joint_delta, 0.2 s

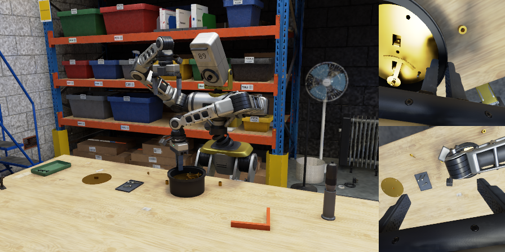R joints 133 25 -90 80 -53 113 -114, 389 -107 423, -1 0 -100, 6 100 0, 110. L joints 103 1 -110 90 -76 71 44, 389 -58 83, 1 1 -100, -65 -76 -2, 13. Torso joints 326. Base. Camera 1634 596 602, -88 -42 -23, -43 90 -3

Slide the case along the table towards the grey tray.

R559532404552547443589500 L498500503500503496500517
